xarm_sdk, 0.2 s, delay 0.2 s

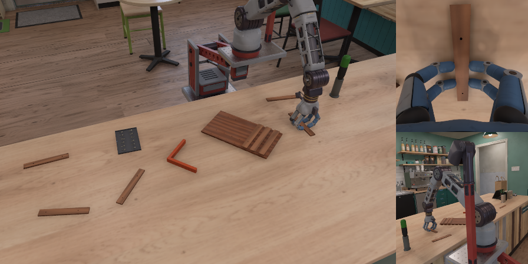R 910 -30 -3, 0 0 -100, 0 100 0, 23, tips 18 -19 130, 18 19 130, -18 19 130, -18 -19 130. Base. Camera 1754 -883 928, -70 28 -66, 38 93 0
arm.set_servo_cartesian([910.2, -30.0, -3.1, -179.8, 0.1, -179.8])
arm.set_gripper_position(152)
arm.move_thumb(18.4, -19.2, 130.2)
arm.move_index(18.4, 19.4, 130.0)
arm.move_middle(-18.4, 19.1, 130.1)
arm.move_ring(-18.4, -18.8, 130.2)
base.move(0.0, 0.0, 0.0)

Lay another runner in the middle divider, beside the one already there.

arm.set_servo_cartesian([909.9, -30.7, -1.5, -179.8, 0.2, -182.3])
arm.set_gripper_position(29)
arm.move_thumb(18.4, -5.4, 122.3)
arm.move_index(18.4, -3.3, 116.4)
arm.move_middle(-18.4, -4.4, 116.7)
arm.move_ring(-18.4, 4.1, 115.8)
base.move(-0.1, -0.2, 0.0)
